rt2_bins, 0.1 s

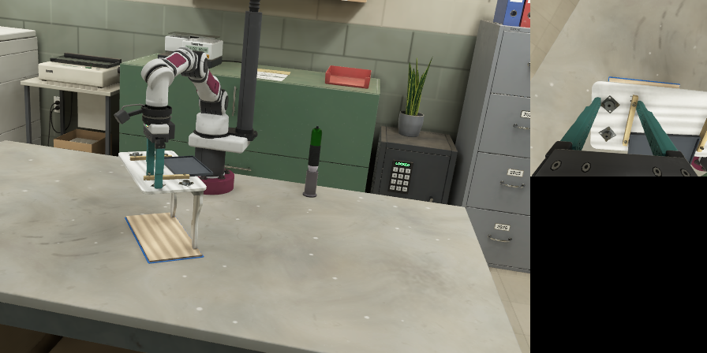R 543 12 205, 0 -1 -100, -81 -58 0, 65. Camera 1778 473 669, -94 -15 -32, -19 98 9

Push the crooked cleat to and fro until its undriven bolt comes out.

0 128 128 128 128 128 128 81
